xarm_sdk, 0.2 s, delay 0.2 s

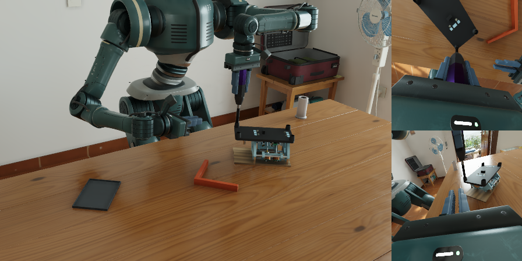R 364 -141 141, -12 98 -14, 99 12 0, 10. L 377 20 224, 0 0 -100, 0 -100 0, 32. Base. Camera 1435 -905 688, -74 53 -40, 57 82 4
right.set_servo_cartesian([364.2, -140.8, 141.2, 178.8, -82.1, 98.0])
right.set_gripper_position(74)
left.set_servo_cartesian([377.2, 19.7, 224.4, 179.9, -0.1, 0.2])
left.set_gripper_position(249)
base.move(0.0, 0.0, 0.0)

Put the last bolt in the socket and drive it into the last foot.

right.set_servo_cartesian([364.3, -140.7, 141.1, 178.8, -82.1, 98.1])
right.set_gripper_position(76)
left.set_servo_cartesian([376.9, 19.9, 220.1, 180.1, -0.1, 0.3])
left.set_gripper_position(1)
base.move(-0.1, 0.2, 0.0)
